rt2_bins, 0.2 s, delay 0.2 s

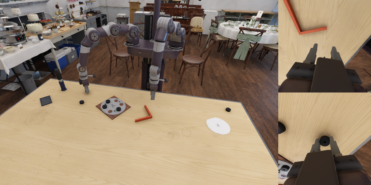R 353 -536 25, 0 0 -100, -78 -63 0, 35. L 423 59 112, 1 0 -100, -99 -17 -1, 48. Base. Camera 1291 119 782, -79 -15 -59, -20 98 2

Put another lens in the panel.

0 128 128 136 128 128 128 182 128 128 128 128 128 128 125 128 128 128
